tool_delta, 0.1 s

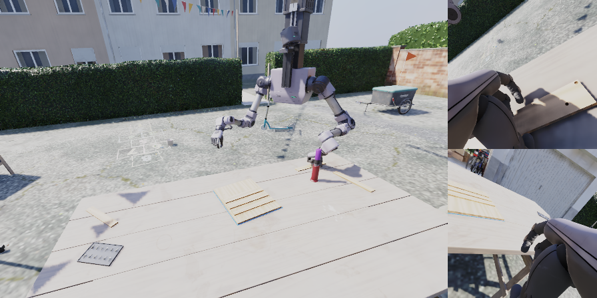R -61 613 1383, 1 95 -30, -36 -27 -89, 32, tips 15 14 110, 24 78 111, 5 44 74, -11 40 66, -27 37 59. L 608 729 1274, -1 100 0, 51 0 -86, 30, tips 16 -15 108, 24 -78 110, 5 -44 74, -11 -40 66, -27 -38 60. Base. Camera 734, -2 41 91, 100 5 0

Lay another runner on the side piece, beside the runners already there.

R500500500500500500501t500500500i500500500m500500500r500500500l500500500 L500500503500500500501t499500500i500500500m500500499r500500500l500500500
